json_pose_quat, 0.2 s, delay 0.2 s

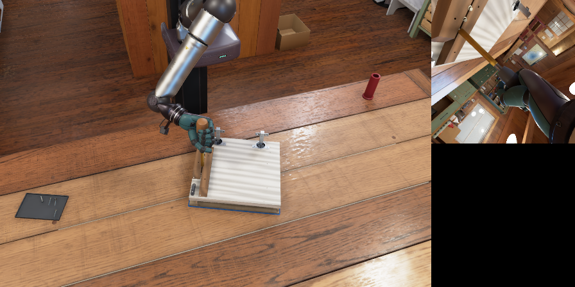R 628 -119 220, 100 -1 -7, 0 97 -24, 0, tips 35 63 103, 20 37 69, 6 35 71, -9 28 70, -20 27 70. Base. Camera 1362 -338 1087, -64 21 -74, 31 95 1
{"arm": {"position": [0.628, -0.119, 0.220], "rotation": [0.677, -0.085, 0.726, -0.088], "gripper": 0.000, "thumb": [0.035, 0.063, 0.103], "index": [0.020, 0.037, 0.069], "middle": [0.006, 0.035, 0.071], "ring": [-0.009, 0.028, 0.070], "little": [-0.020, 0.027, 0.070]}, "base": [0.000, 0.000, 0.000]}

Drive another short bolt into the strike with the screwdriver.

{"arm": {"position": [0.628, -0.118, 0.232], "thumb": [0.034, 0.065, 0.102], "index": [0.020, 0.045, 0.057], "middle": [0.004, 0.042, 0.056], "ring": [-0.010, 0.042, 0.049], "little": [-0.023, 0.040, 0.047]}}
